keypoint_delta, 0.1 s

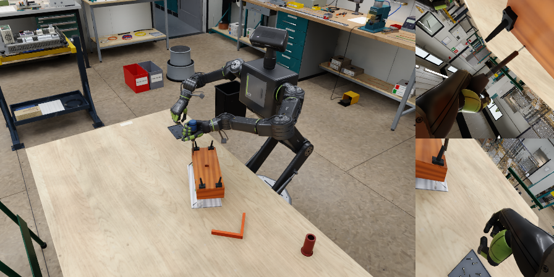R -138 973 1584, 0 100 1, -61 1 -79, 1, tips 18 35 106, 19 59 108, 7 43 74, -10 40 66, -21 39 60. L -95 859 1257, -66 11 -74, 72 -17 -67, 0, tips 16 -43 124, 17 -53 123, 6 -42 79, -10 -38 76, -22 -37 74. Base. Camera 1103, 1 56 83, 100 -2 0

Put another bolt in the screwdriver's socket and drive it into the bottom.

R500500500503500503497500496t500500500m500500500r500501499l500500500 L500501500500500500500500500t501487495i502512495m500499495r500498490l502498486 B500500500
